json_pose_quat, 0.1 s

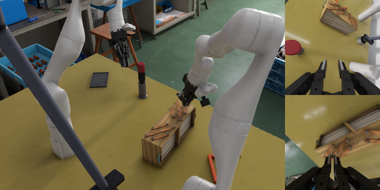R 463 -2 190, 9 32 -94, -94 34 3, 6. L 461 357 244, -33 -52 -79, -81 -28 52, 30. Camera -348 -544 945, 57 56 -60, 68 -73 -4
{"right": {"position": [0.463, -0.002, 0.190], "rotation": [0.130, -0.564, 0.808, 0.107], "gripper": 0.006}, "left": {"position": [0.461, 0.357, 0.244], "rotation": [0.324, 0.799, -0.507, 0.001], "gripper": 0.030}}

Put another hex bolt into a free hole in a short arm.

{"right": {"gripper": 0.003}, "left": {"position": [0.471, 0.400, 0.242], "rotation": [0.287, 0.838, -0.462, -0.037]}}
